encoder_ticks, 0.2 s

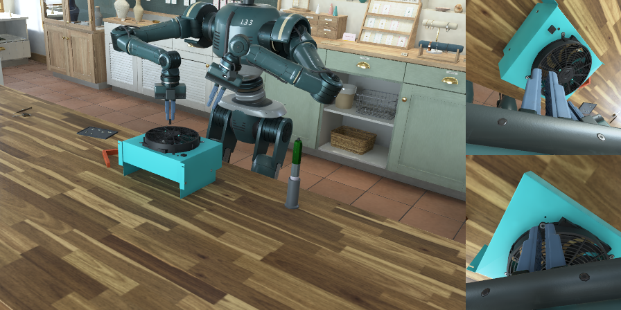R joints 79 34 -94 117 -102 86 -141, 362 -90 197, 0 -1 -100, -72 70 0, 7. L joints 59 50 -49 120 -100 91 91, 428 156 312, 18 -33 -93, 46 -80 37, 8. Torso joints 471. Base. Camera 1639 1104 770, -75 -53 -38, -59 80 5
2947,2431,980,3380,882,3026,438,7,2720,2614,1492,3412,909,3087,3080,8,471,0,0,2048

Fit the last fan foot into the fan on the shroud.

2941,2426,976,3374,875,3021,438,5,2720,2614,1493,3412,909,3087,3080,9,471,0,0,2048
